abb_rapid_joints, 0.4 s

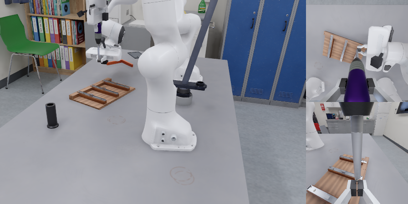R joints -35 29 49 139 87 54 21, 481 -88 148, 1 97 -23, 100 -1 0, 2. L joints 18 11 30 107 -7 63 51, 479 -75 324, 0 0 -100, 0 -100 0, 35. Camera -71 1325 632, 15 -89 -44, -98 -19 5
T_ROB_R: MoveAbsJ [-35.3,29.3,48.7,139.2,87.1,54.4,20.7], vmax, fine, tool0;
T_ROB_R: g_MoveTo 2.0;
T_ROB_L: MoveAbsJ [17.9,11.2,30.1,107.1,-6.6,63.0,50.6], vmax, fine, tool0;
T_ROB_L: g_MoveTo 34.8;

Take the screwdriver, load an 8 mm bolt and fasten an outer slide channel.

T_ROB_R: MoveAbsJ [-36.8,34.5,47.7,138.1,86.5,59.7,16.9], vmax, fine, tool0;
T_ROB_R: g_MoveTo 0.0;
T_ROB_L: MoveAbsJ [17.9,11.7,30.1,107.5,-6.6,62.3,50.7], vmax, fine, tool0;
T_ROB_L: g_MoveTo 0.0;
